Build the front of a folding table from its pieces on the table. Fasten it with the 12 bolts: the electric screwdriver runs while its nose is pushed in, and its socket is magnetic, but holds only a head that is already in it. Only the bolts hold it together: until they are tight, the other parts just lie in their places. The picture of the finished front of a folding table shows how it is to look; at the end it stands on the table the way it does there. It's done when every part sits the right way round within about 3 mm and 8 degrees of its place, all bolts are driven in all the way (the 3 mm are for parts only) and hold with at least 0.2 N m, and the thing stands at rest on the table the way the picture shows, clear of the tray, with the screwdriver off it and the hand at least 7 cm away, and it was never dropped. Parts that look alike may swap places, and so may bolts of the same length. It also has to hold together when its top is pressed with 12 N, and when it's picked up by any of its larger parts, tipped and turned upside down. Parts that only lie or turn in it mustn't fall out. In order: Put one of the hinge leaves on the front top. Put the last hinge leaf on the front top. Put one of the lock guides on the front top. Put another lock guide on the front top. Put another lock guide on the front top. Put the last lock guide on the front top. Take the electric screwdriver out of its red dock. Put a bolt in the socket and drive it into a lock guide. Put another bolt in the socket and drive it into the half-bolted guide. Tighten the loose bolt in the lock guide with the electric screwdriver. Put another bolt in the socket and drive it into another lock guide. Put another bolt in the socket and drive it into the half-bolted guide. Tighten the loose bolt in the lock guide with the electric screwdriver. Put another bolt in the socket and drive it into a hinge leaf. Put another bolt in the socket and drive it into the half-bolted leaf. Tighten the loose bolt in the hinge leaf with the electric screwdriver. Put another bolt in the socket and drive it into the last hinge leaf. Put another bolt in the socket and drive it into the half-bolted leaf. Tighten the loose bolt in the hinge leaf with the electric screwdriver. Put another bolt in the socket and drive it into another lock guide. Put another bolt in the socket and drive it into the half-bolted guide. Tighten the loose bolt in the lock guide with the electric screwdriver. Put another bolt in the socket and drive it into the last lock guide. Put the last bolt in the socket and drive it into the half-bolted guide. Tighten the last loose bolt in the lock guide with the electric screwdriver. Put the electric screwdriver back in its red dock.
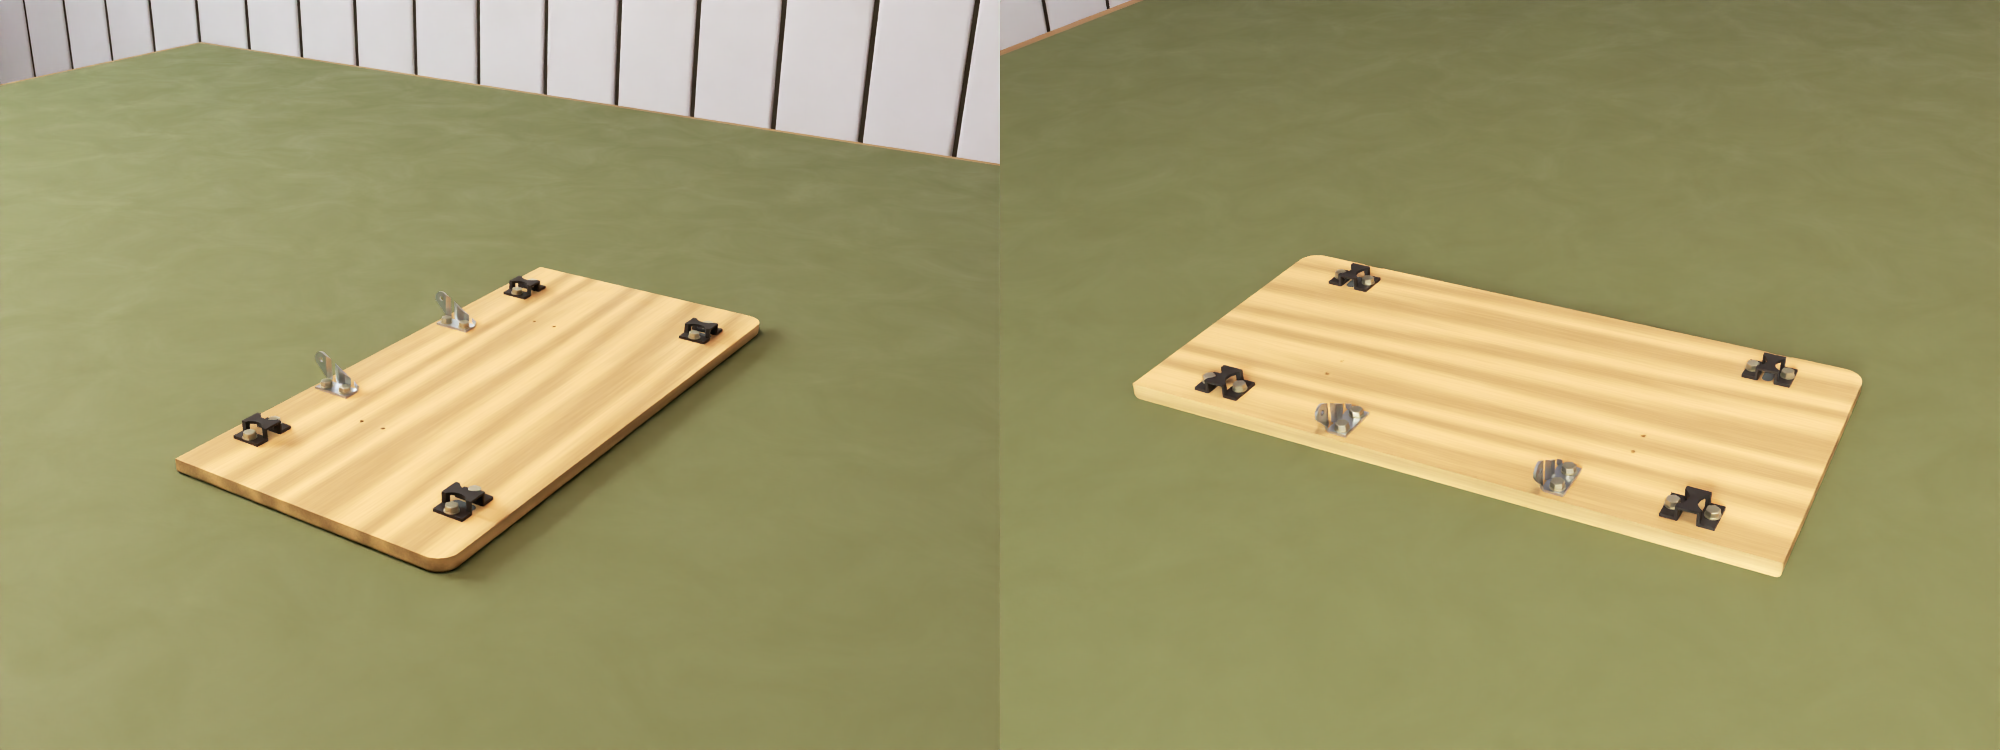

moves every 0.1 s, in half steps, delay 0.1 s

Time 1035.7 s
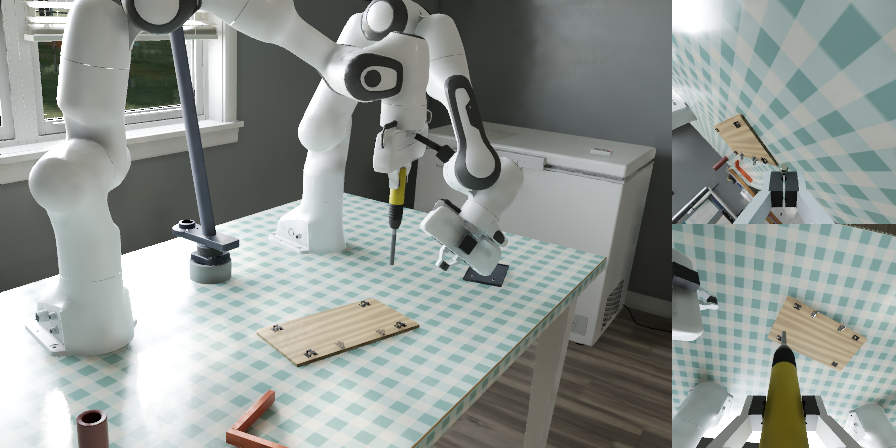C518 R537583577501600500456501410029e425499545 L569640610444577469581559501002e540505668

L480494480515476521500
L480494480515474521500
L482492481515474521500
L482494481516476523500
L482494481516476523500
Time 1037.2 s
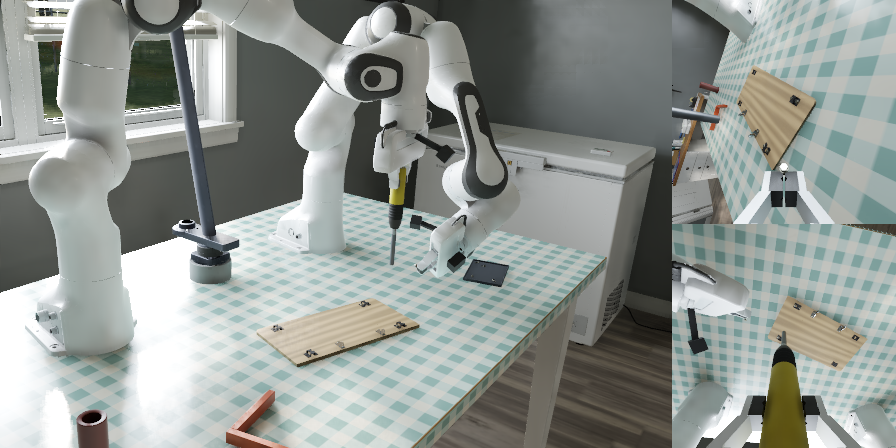C518 R537583577501600500456501410029e425499545 L554635594426553459510569572002e543509662

L480496482522482524500
L480496482522482524500
L479496481520484525500
L480494480520484525500
L482496481523486525500
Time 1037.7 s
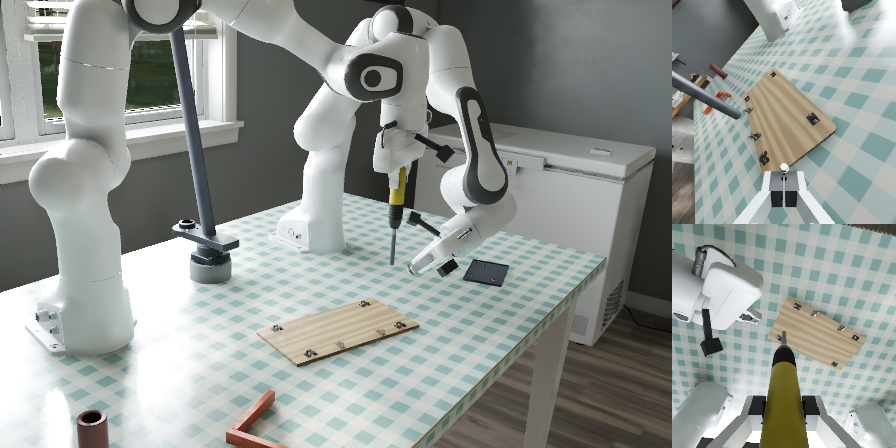C518 R537583577501600500456501410029e425499545 L549634589422545456483552584002e545511660

L483496483523486525500
L483496483523486525500
L480496482523488525500
L477496482524488527500
L480498482523488525500
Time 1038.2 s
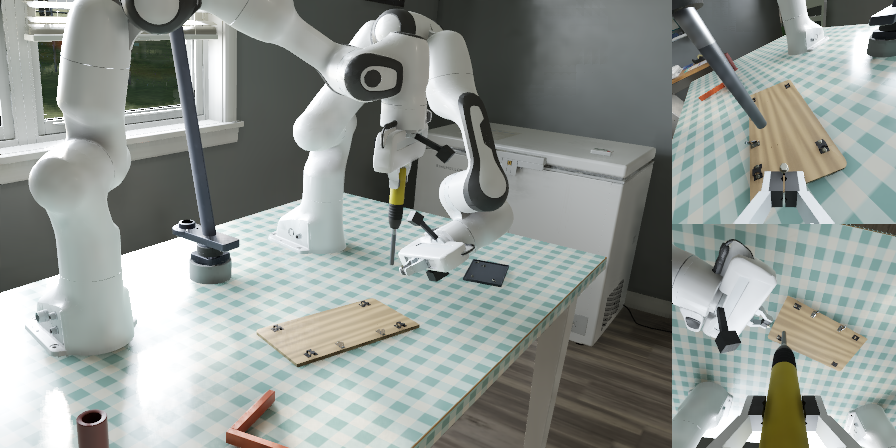C518 R537583577501600500456501410029e425499545 L544633584418535455462527589002e547514658

L484498484518490522500
L485500489516494518500
L487500492513494515500
L490500493510496510500
L491502494
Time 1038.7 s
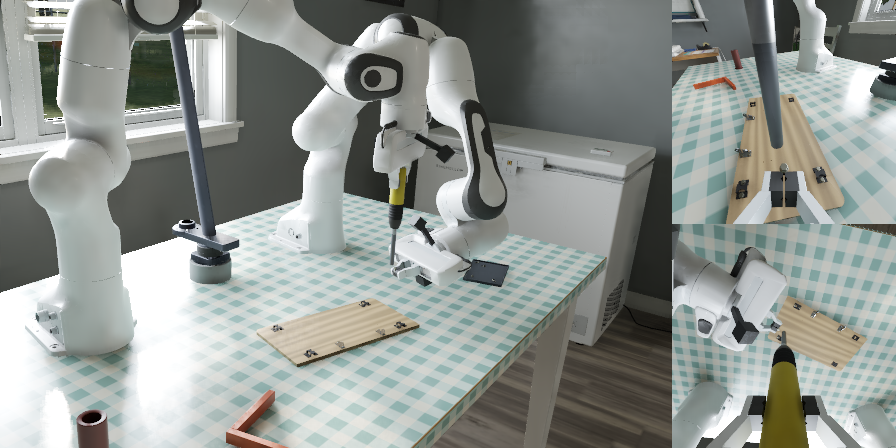C518 R537583577501600500456501410029e425499545 L539633580416528454453504588002e548516656

hold
L497502500
hold
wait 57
R502504503500494500500
R506510508500488500500
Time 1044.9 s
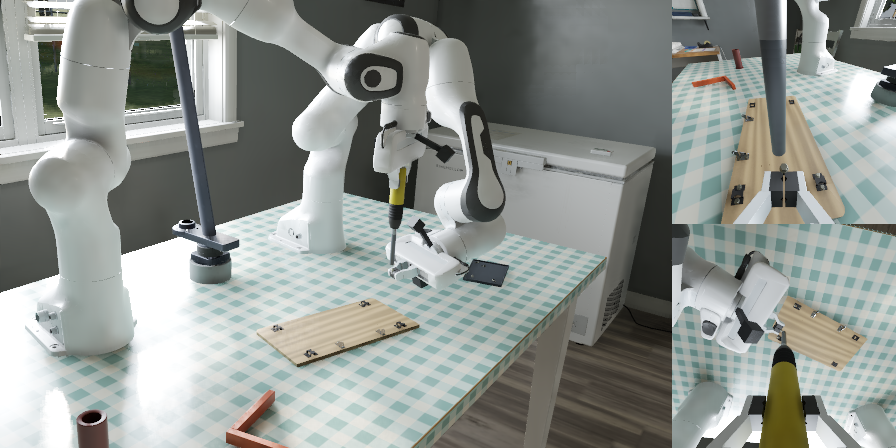C518 R537583577501600500456501410029e425499545 L538633579416526453452500588002e548516655

R507512510498488501500
R505506506500492500500
hold
hold
hold
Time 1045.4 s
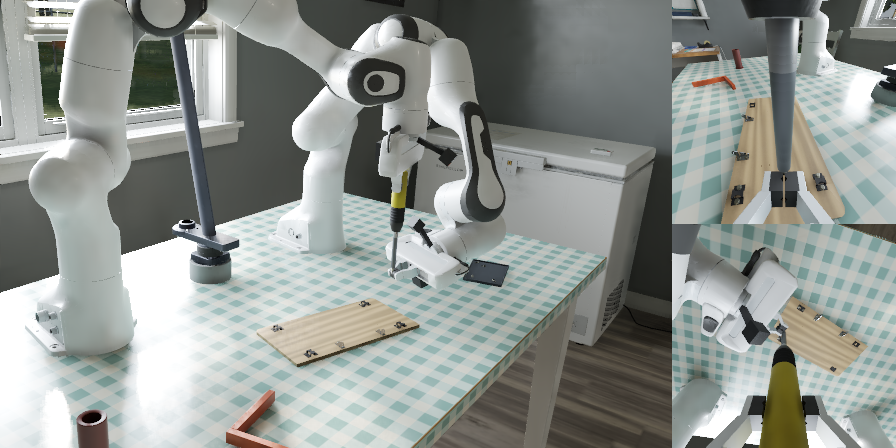C518 R538585579501600500463501407029e427500545 L538633579416526453452500588002e548516655

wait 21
R500498500500500503500
R503498500
hold
hold
hold
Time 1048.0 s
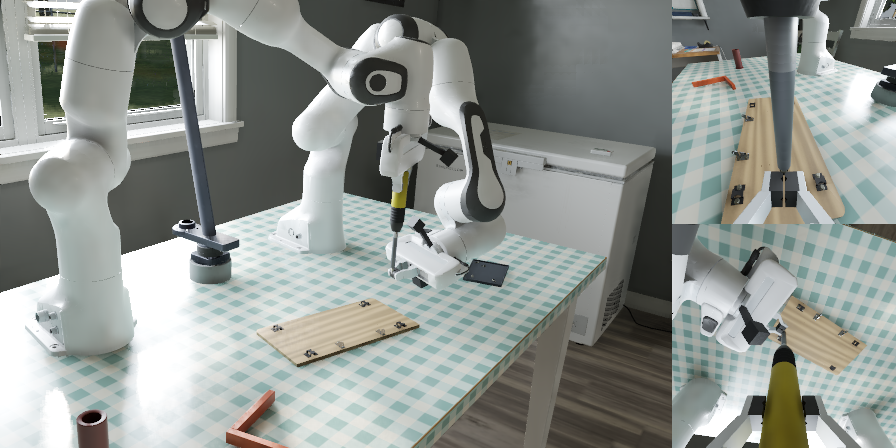C518 R538585579500600500463500407029e428500545 L538633579416526453452500588002e548516655

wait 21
R500500500
R500502500
R500504500
R500504500
R500502500500504500500
R500500500500510500500
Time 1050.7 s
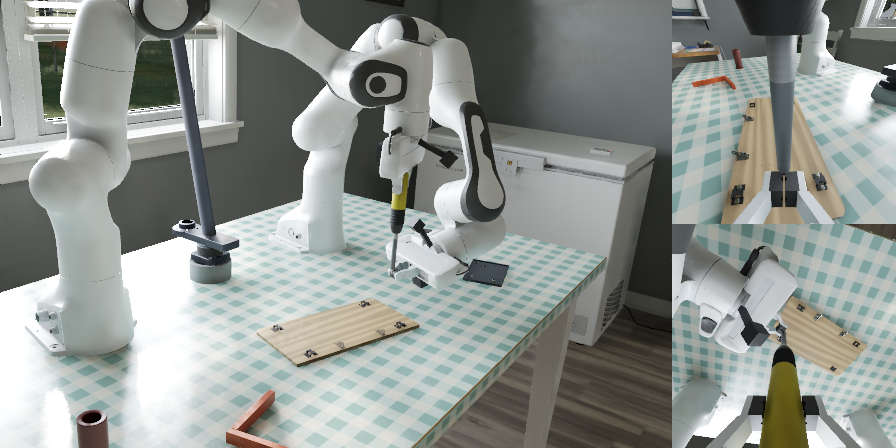C518 R538586579500600500462500407029e429500545 L538633579416527453452500588002e548516655

R500500500500514500500
R500500500500514500500
R500500500500512500500 L500498500
R500500500500512500500
R500498500500514500500
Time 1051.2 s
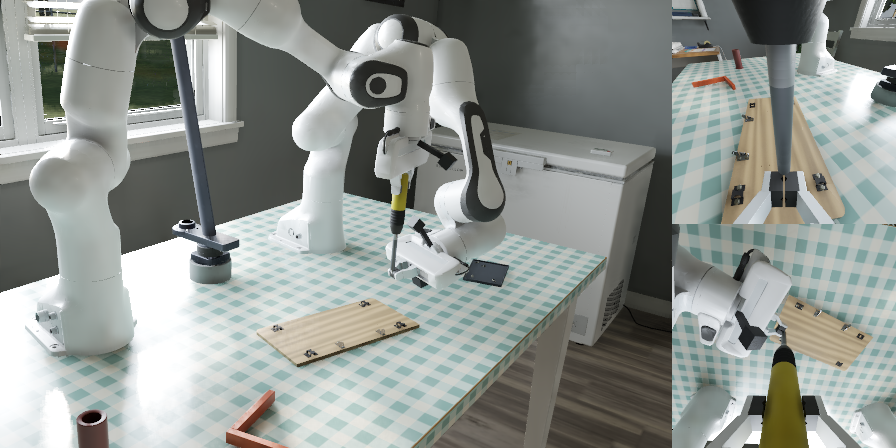C518 R538587579500600500452500412029e429501545 L538633579416527453452500588002e548516655

R498498501500514500500
R500498500500514500500
R500498500500514500500
R500498500500514500500
R500498500500514500500
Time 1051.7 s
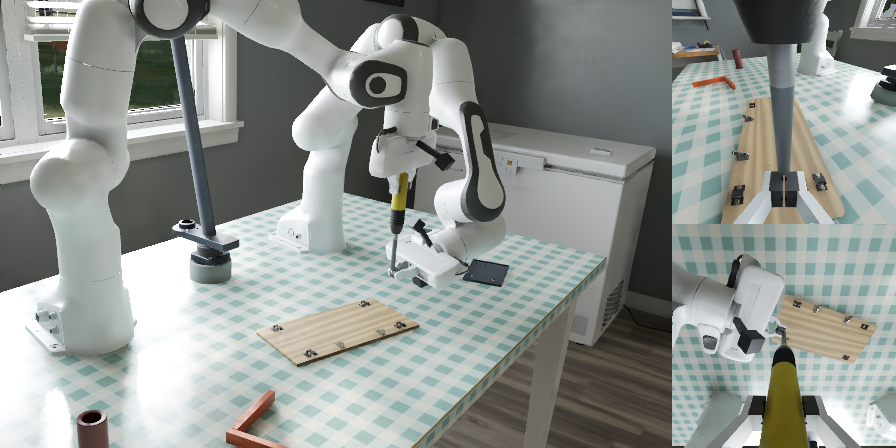C518 R538587579500600500440500420029e429500545 L538633579416526453452500588002e548516655

R500500500
R502500499501498502500
R500500500500492500500
R500500500500490500500
hold
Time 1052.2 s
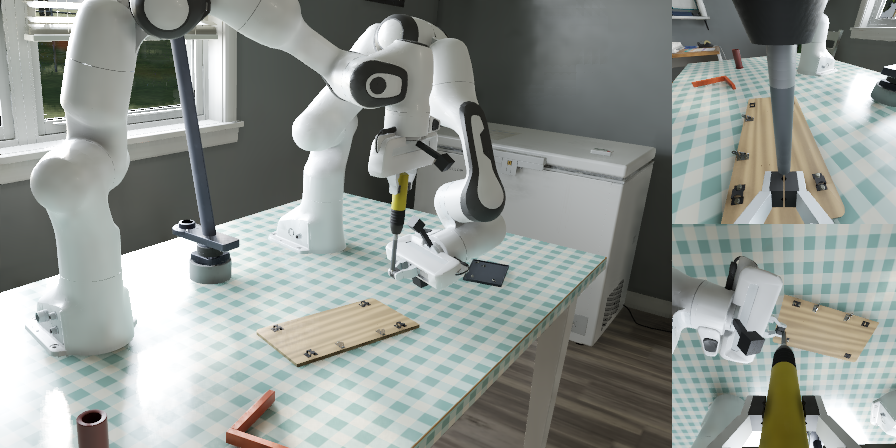C518 R538587579500600500439500421029e429501545 L538633579416527453452500588001e548516655

hold
R500500500
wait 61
L500500500500500500514
R500498500 L500500500500500500510
hold
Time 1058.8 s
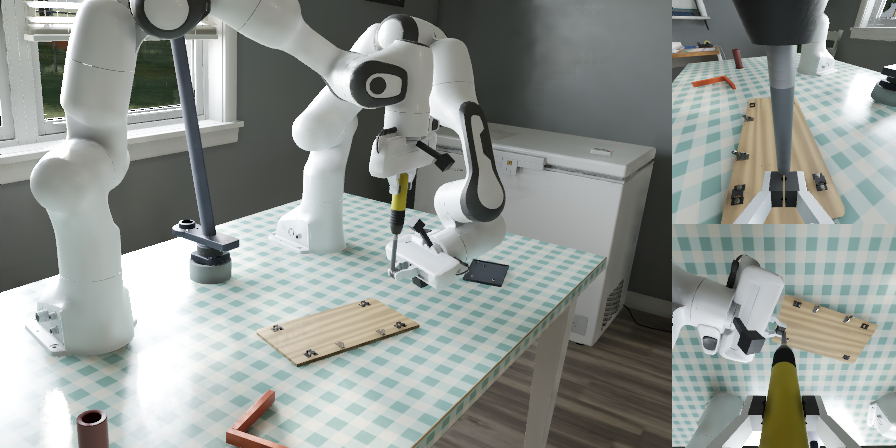C518 R538587579500600500441500419029e429501545 L538633579416527453452500588002e548516655

hold
R500496500 L503500500
R496496498 L504500502
R492494496 L508502504
R487492492500498500500 L513504508500500497500
R481492484500494500500 L515510507503502493500
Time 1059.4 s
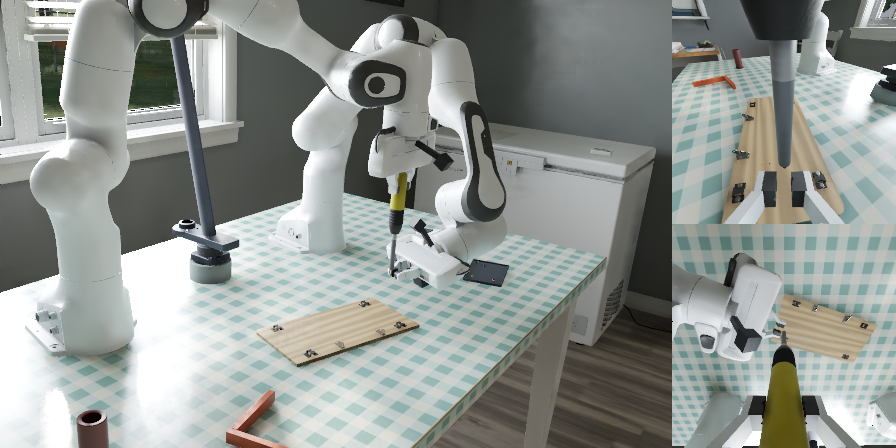C518 R538586579500600500441500419029e428500545 L538633580416527453452500588012e549517655

R472498471500486500500 L508520501507506485500
R464504457500478500500 L495528494508510477500
R459512443500474500500 L483530487510512473500
R458518434500470500500 L472530481511512470497
R457524430500468500500 L466530477511512470505
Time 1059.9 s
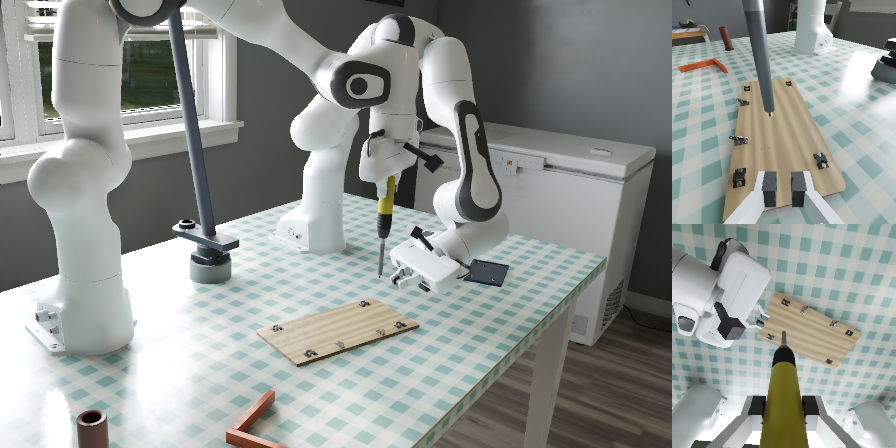C518 R530587570501600500454500411029e419496544 L539639579418541460457502590012e546516653

R458526432498468501500 L466528477511514470500
R460526430498468501500 L468528476512514469500
R460526430498468501500 L471528477511512470500
R459528429500470500500 L476526483510512476500
R463530435500470500500 L483526490509510479500
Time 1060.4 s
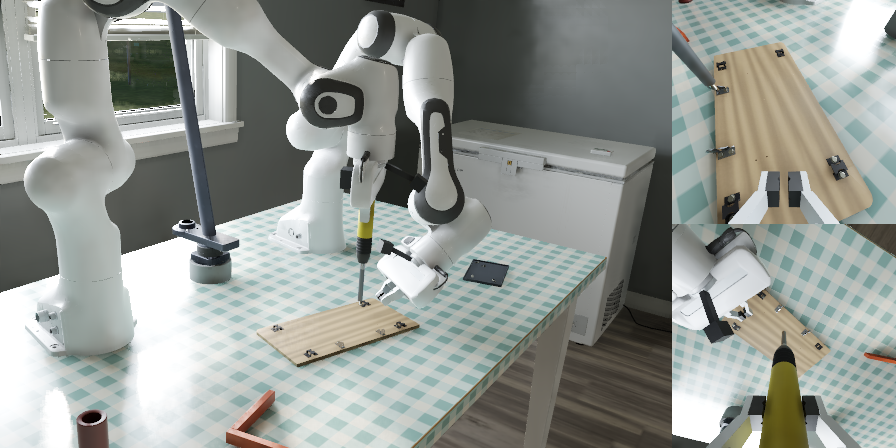C518 R520593553501600500480500402029e410494542 L532646574427563474468502595007e538515645

R470530445500474500500 L491524491507508483500
R478528462498480501500 L495518494503506488500
R485524476498488501500 L500514500
R493518490500492500500 L498508501
R496510498500496500500
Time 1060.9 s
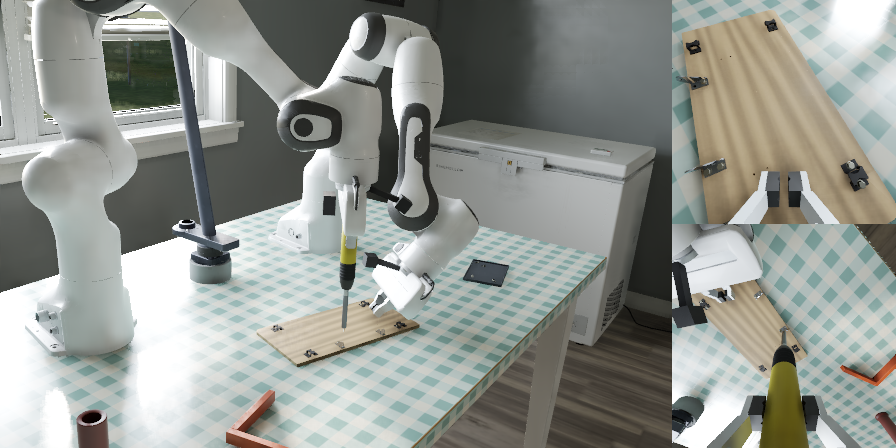C518 R512602538501600500505500400029e408493541 L529652571435574483476501597007e536516640

R501504502
R501502502
hold
hold
hold
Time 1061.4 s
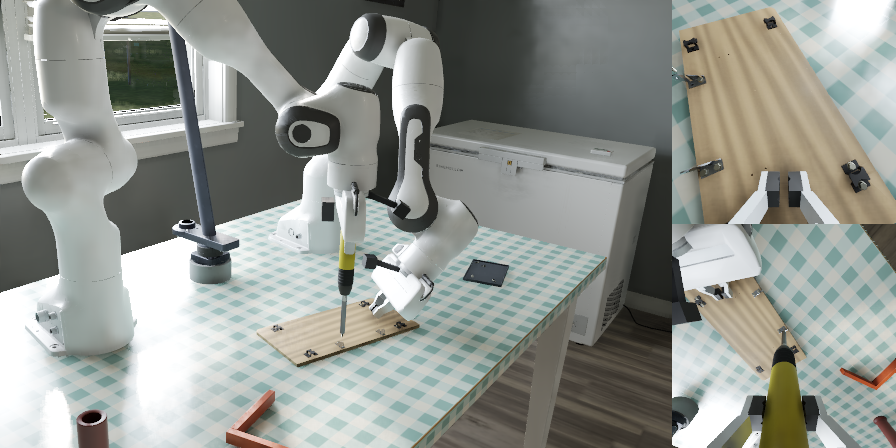C518 R512604538501600500506500400029e409493540 L529652572435574483476501597007e536517640

hold
hold
hold
hold
hold
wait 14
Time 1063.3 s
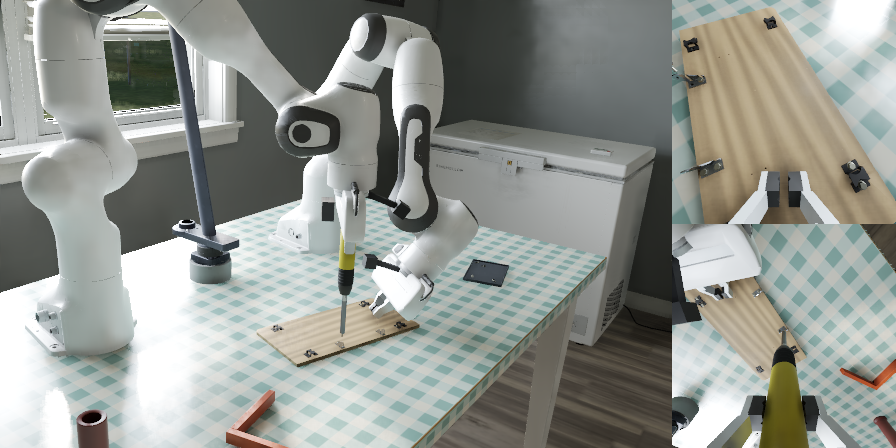C518 R512604538501600500506500400029e409493540 L529652572435574483476501597007e536517640

hold
hold
hold
hold
hold
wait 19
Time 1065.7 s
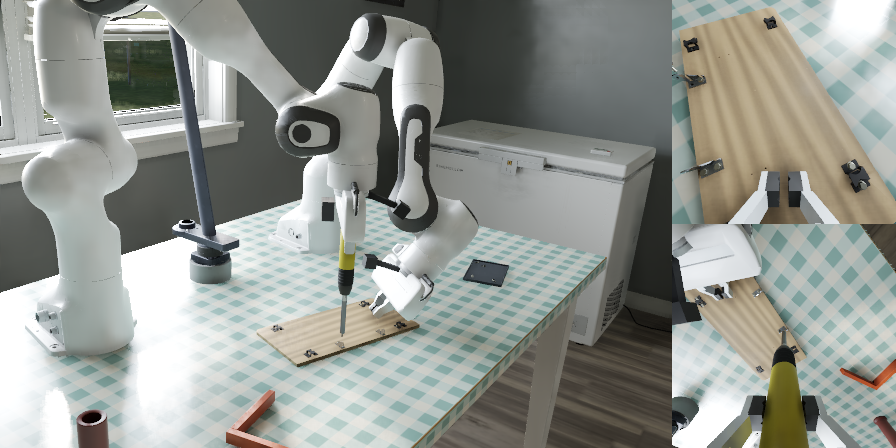C518 R512604538501600500506500400029e409493540 L529652572435574483476501597007e536517640

hold
hold
hold
hold
hold
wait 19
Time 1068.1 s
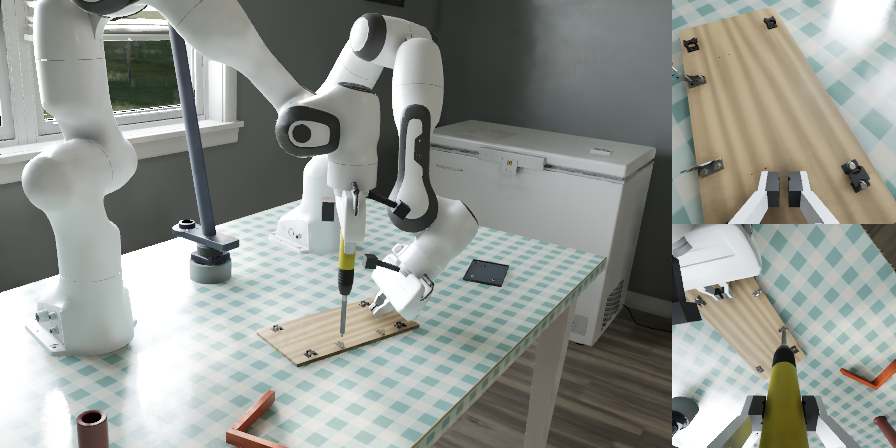C518 R512604538501600500506500400029e409493540 L529652572435574483476501597007e536517640

hold
hold
hold
hold
hold
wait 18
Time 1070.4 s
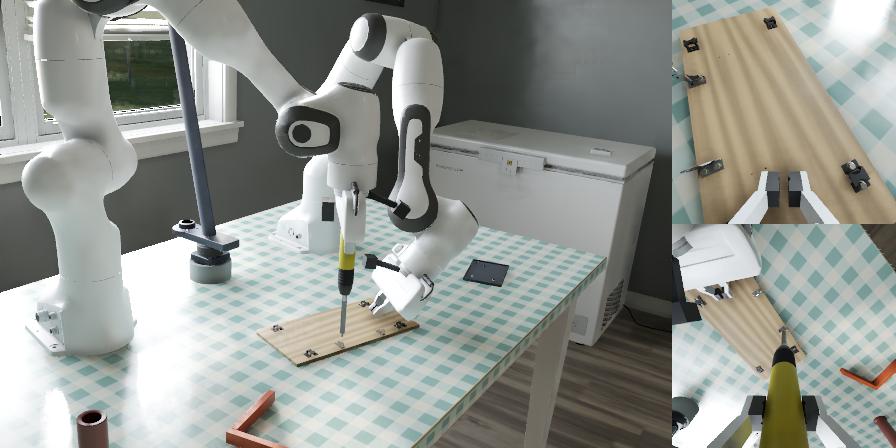C518 R512604538501600500506500400029e409493540 L529652572435574483476501597007e536517640

hold
hold
hold
hold
hold
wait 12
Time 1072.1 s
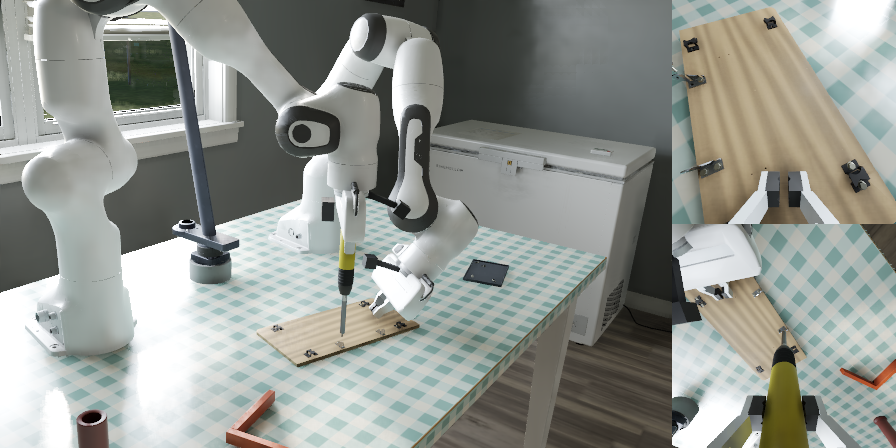C518 R512604538501600500506500400029e409493540 L529652572435574483476501597007e536517640

hold
hold
hold
hold
hold
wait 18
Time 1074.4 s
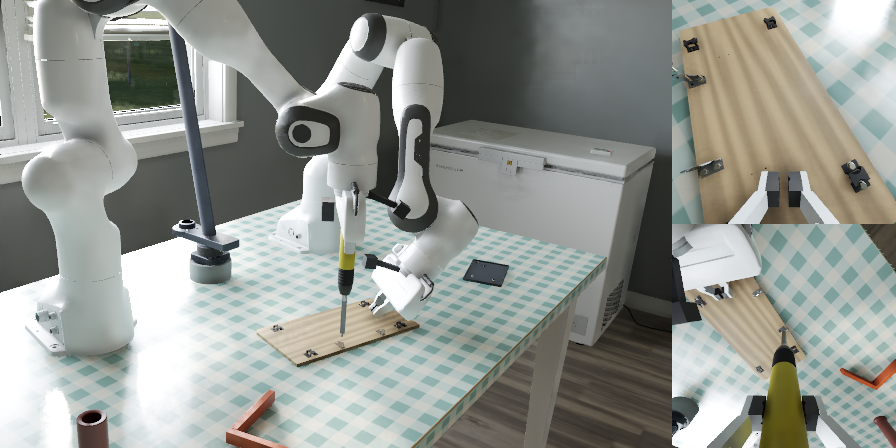C518 R512604538501600500506500400029e409493540 L529652572435574483476501597007e536517640

hold
hold
hold
hold
hold
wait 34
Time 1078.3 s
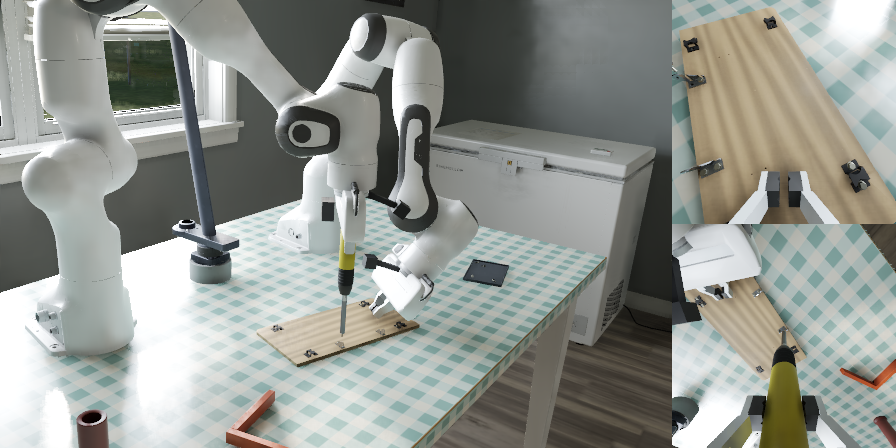C518 R512604538501600500506500400029e409493540 L529652572435574483476501597007e536517640

hold
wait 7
R500510500
R501524502
R501530502
R501516502
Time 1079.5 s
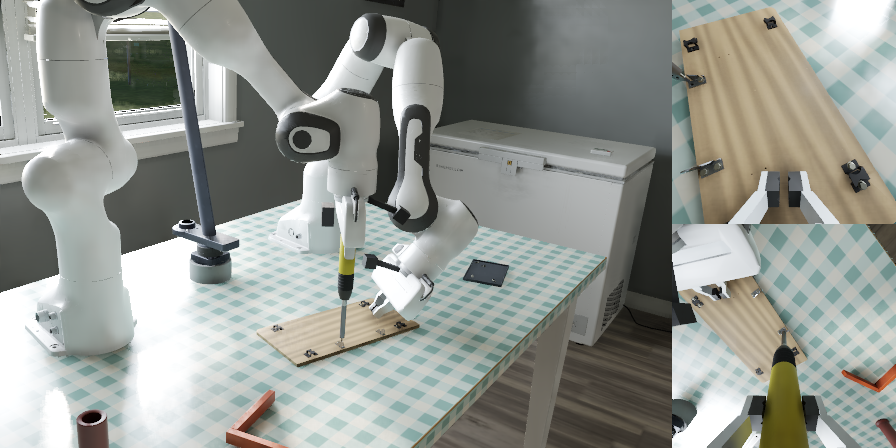C518 R512606538501600500506500400029e410494540 L529652572435574483476501597007e536516640

R500504500
hold
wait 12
R497498500500500497500
hold
hold
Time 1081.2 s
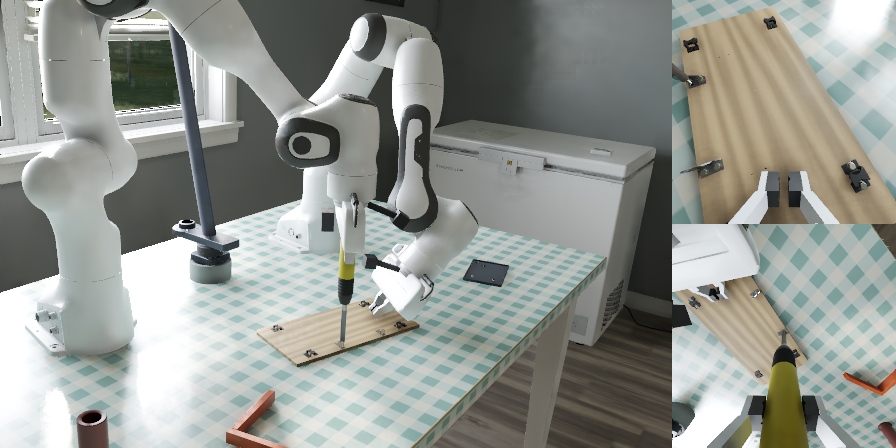C518 R512609538502600500506500400029e412494540 L529652572435574483476501597007e536517640

hold
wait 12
R500502500
R500506500
R500508500
hold
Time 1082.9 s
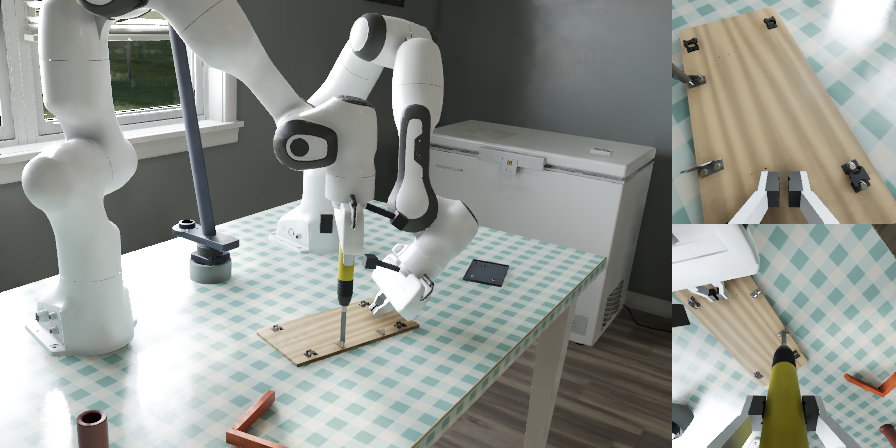C518 R512610538502600500506500400029e412494540 L529652572435574483476501597007e536517640

hold
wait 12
R500500500
R500502500
R500502500
hold
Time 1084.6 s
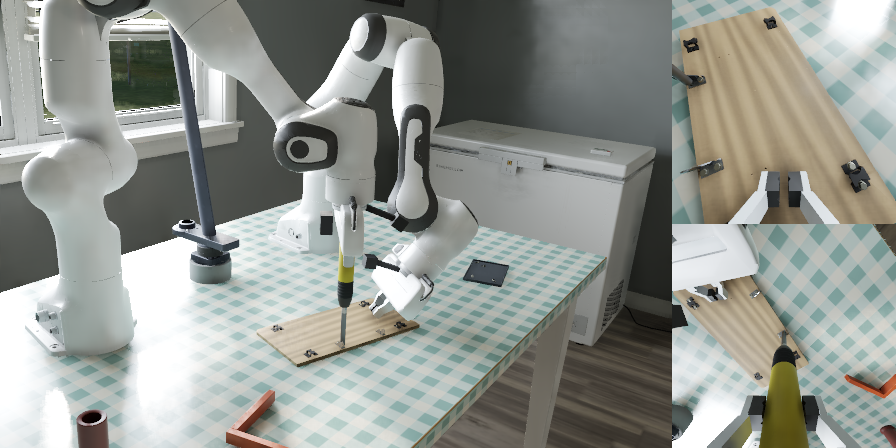C518 R512610538502600500506500400029e412494540 L529652572435574483476501597007e536517640

R500500500
hold
hold
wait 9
L500502500
L500504500
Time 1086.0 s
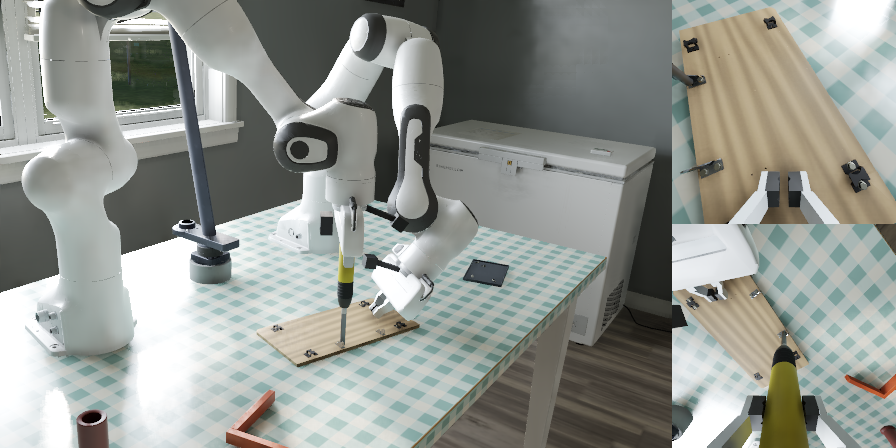C518 R512611538502600500506500400029e412494540 L529652572435574483476501597007e536517640

L500506500
L500506500
L500508500
L500508500
hold
L500506500
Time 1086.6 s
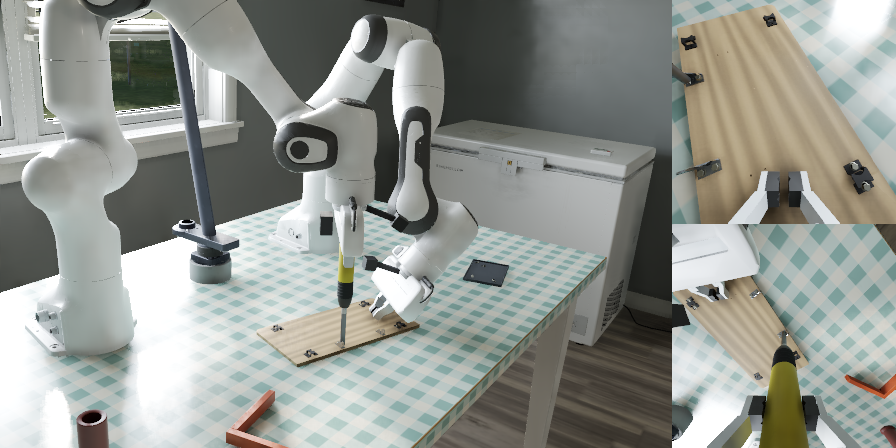C518 R512611538502600500506500400029e412494540 L529653572435574483476501597007e536517640

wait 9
R500506500
R500510500 L500508500
R500512500 L500510500
R500510500
R500510500
R498510501
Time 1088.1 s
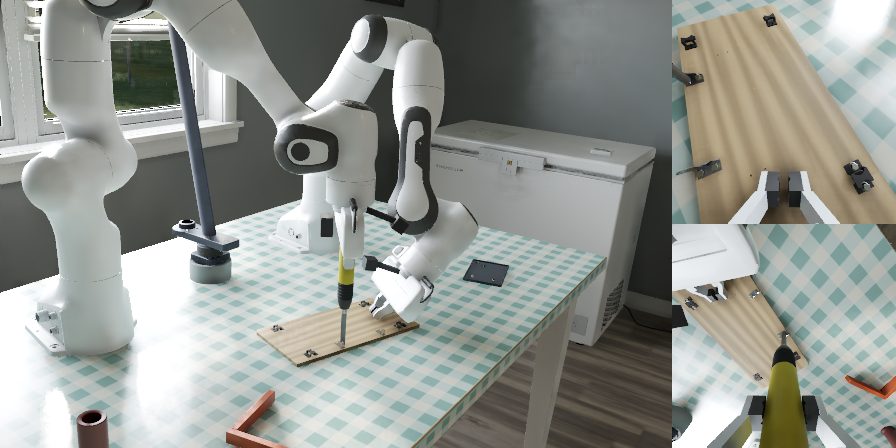C518 R512611538502600500506500400029e413495539 L529653572435574483476501597007e536517640

R498510501
hold
R499510498
hold
hold
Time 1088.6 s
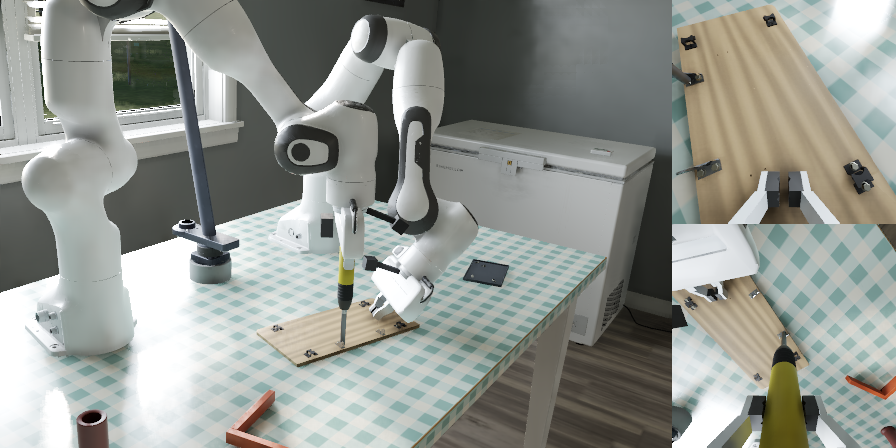C518 R512612538502600500506500400029e414495539 L529653572435574483476501597007e536517640

R498510501
hold
hold
R498512501
hold
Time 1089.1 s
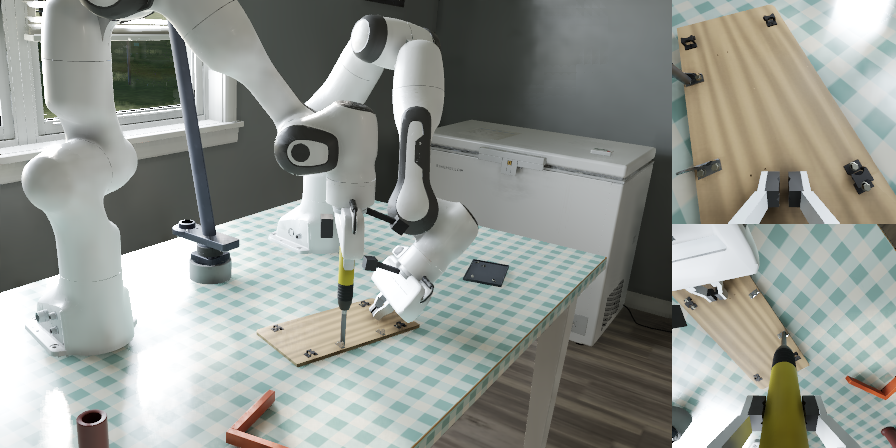C518 R512612538502600500506500400029e414495539 L529653572435574483476501597007e536517640

hold
R499510498
hold
hold
R498512501
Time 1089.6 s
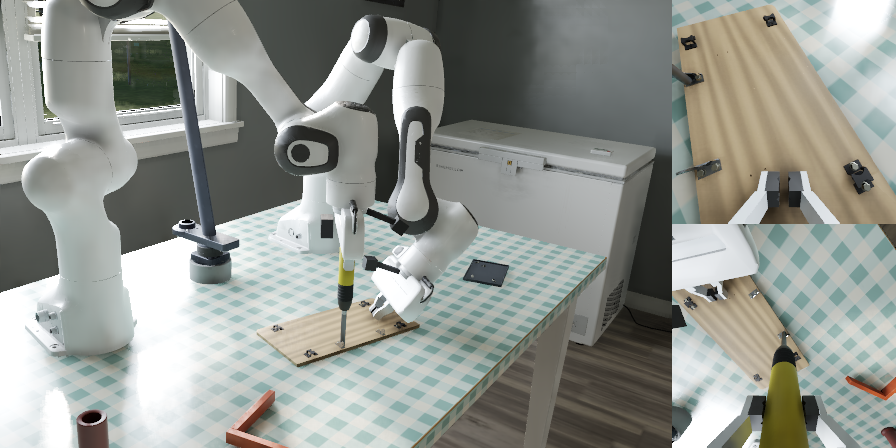C518 R512612538502600500506500400029e414495539 L529653572435574483476501597007e536517640

hold
hold
hold
hold
hold
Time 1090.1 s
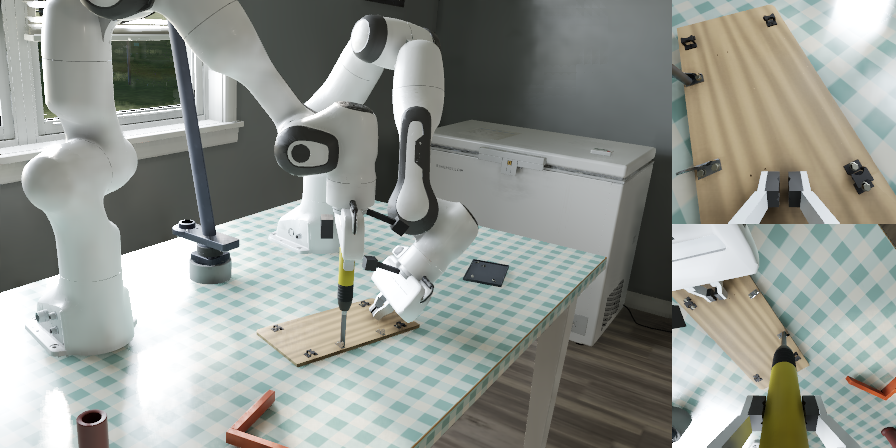C518 R512612538502600500506500400029e414495539 L529653572435574483476501597007e536517640

hold
hold
hold
hold
hold
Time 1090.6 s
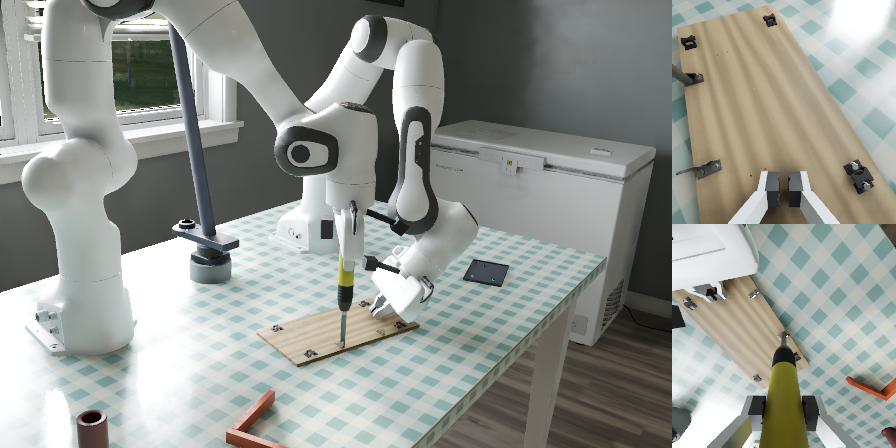C518 R512612538502600500506500400029e414495539 L529653572435574483476501597007e536517640

R498512501
hold
hold
hold
R499510498
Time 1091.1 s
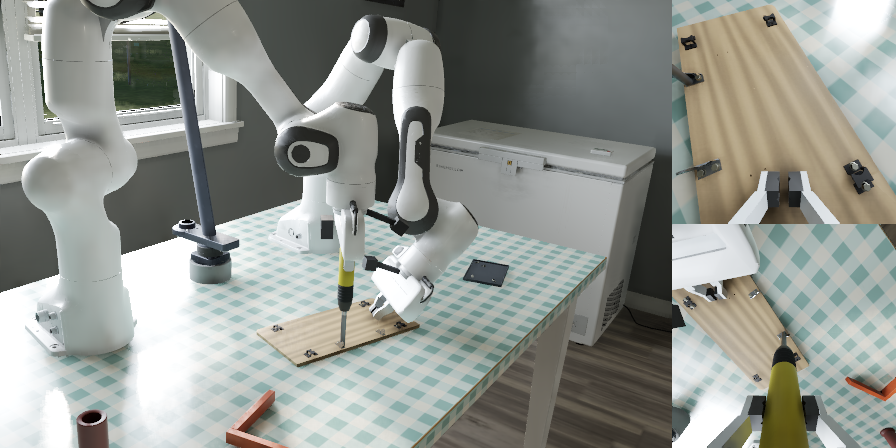C518 R512612538502600500507500400029e414495539 L529653572435574483476501597007e536517640

hold
hold
R498512501
hold
hold
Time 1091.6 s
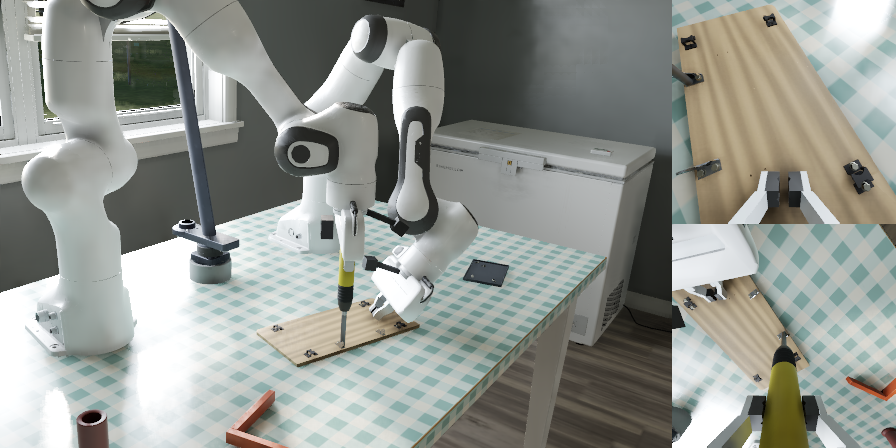C518 R512612538502600500506500400029e414495539 L529653572435574483476501597007e536517640

hold
hold
hold
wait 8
R497506500
R498496501 L501512502
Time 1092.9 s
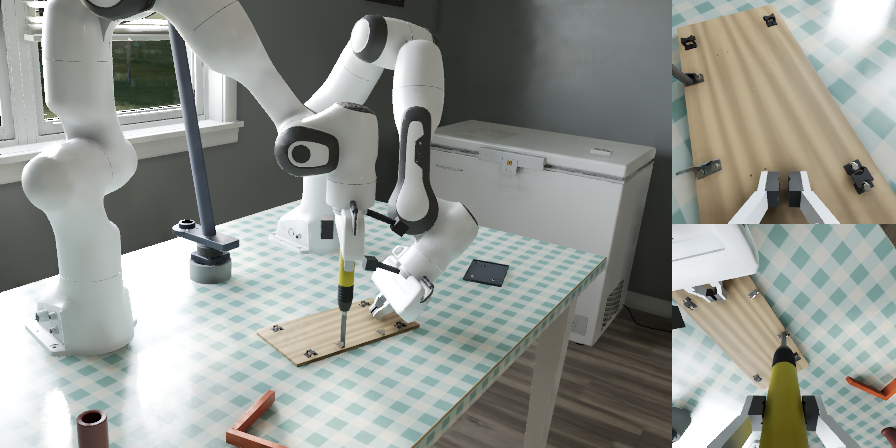C518 R512612538502600500506500400029e414495539 L529653572435574483476501597007e536517640

R498488501
R498486501
R500482503
R501480502
R498486504
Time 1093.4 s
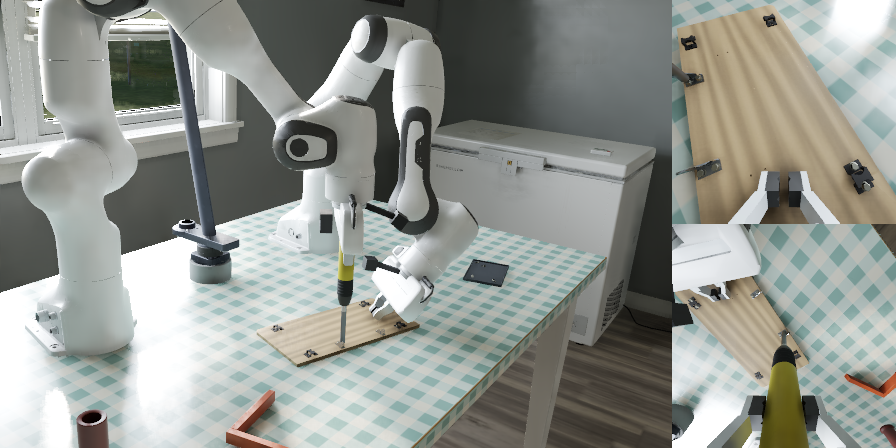C518 R512609539502600500506500400029e412494540 L529653572435574483476501597007e536517640

R496490505501500502500
R494494509
R496498508
R496500508
R498504504
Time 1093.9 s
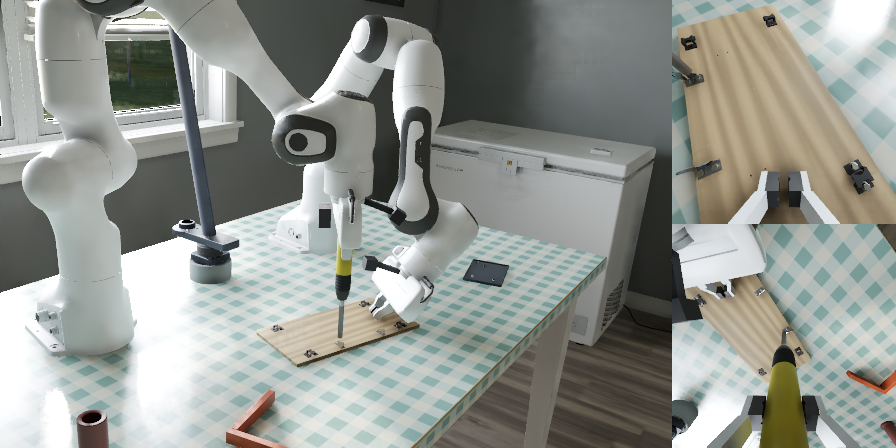C518 R511608540501600501506501400029e410494541 L529653572435574483476501597007e536517640

R500502503
hold
hold
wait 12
R500502500498500501500
R503504500498500504500
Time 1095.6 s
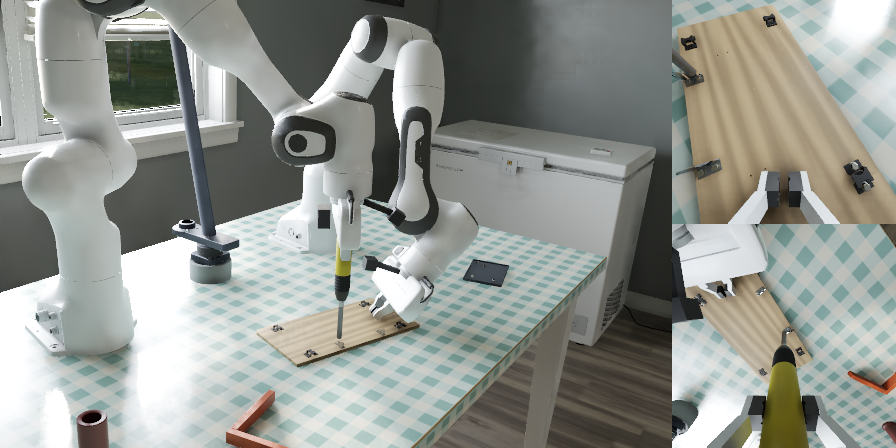C518 R510608541501600501506500400029e410494541 L529653572435574483476501597007e536517640

R506504501
hold
R500500500
hold
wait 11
R500504500
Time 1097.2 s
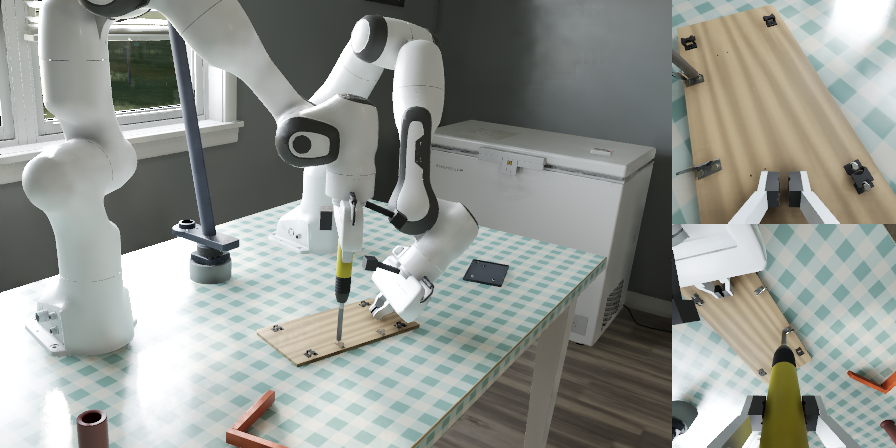C518 R511609541500600500506500400029e412494540 L529653572435574483476501597007e536517640

R500508500
R500512500
R500510500
R500512500
R500512500
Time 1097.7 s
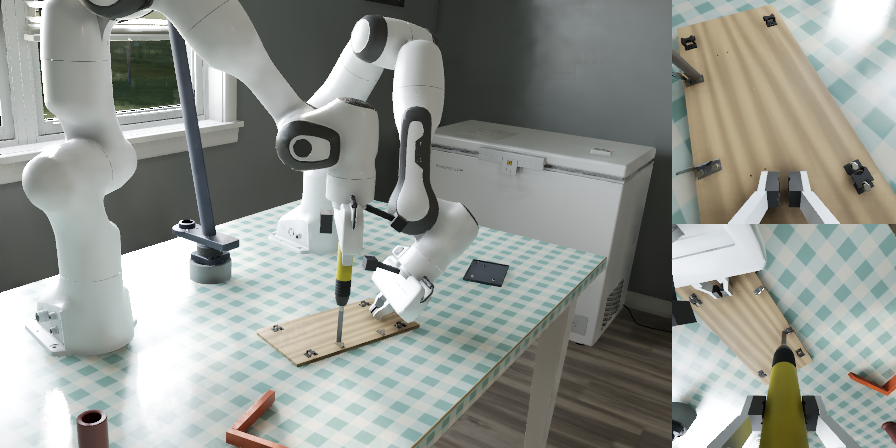C518 R511611541499600500506500400029e413494540 L529653572435574483476501597007e536517640

hold
R498508501
hold
R498510501
R499510498
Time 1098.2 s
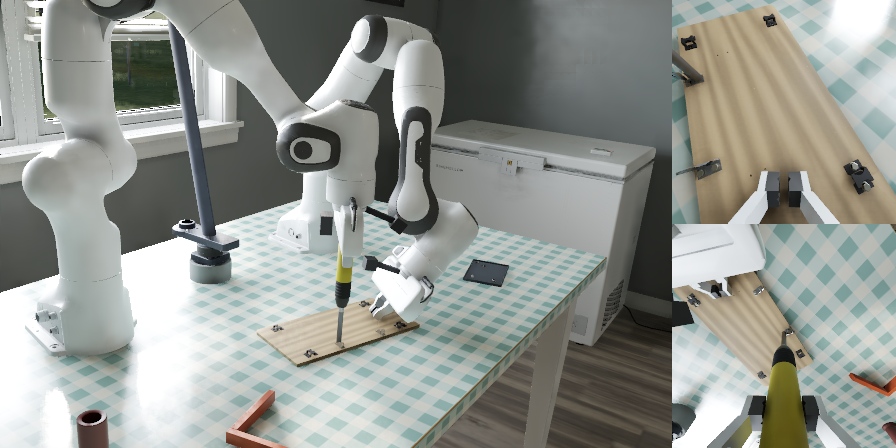C518 R511612541499600500506500400029e414495540 L529653572435574483476501597007e536517640

hold
R499510498
R498510501
R498510501
R498510501
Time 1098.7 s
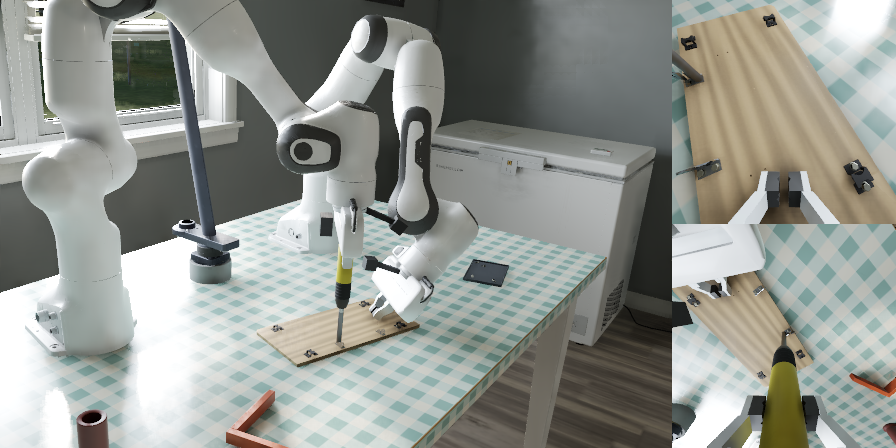C518 R511612541499600500506500400029e414495540 L529653572435574483476501597007e536517640

hold
R499512498
hold
hold
R498510501
